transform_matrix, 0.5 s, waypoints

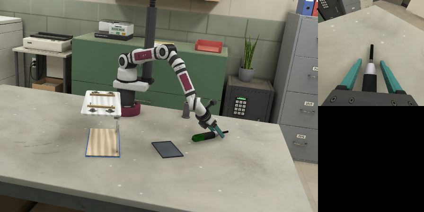R 160 518 22, -50 51 -70, 71 70 0, 56. Camera 1778 473 669, -94 -15 -32, -19 98 9
matrix: -0.491 0.714 -0.499 0.160 0.504 0.700 0.506 0.518 0.711 -0.003 -0.703 0.022; gripper: 0.056

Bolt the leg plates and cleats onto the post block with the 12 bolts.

matrix: -0.496 0.714 -0.494 0.196 0.506 0.700 0.504 0.480 0.706 0.000 -0.708 0.023
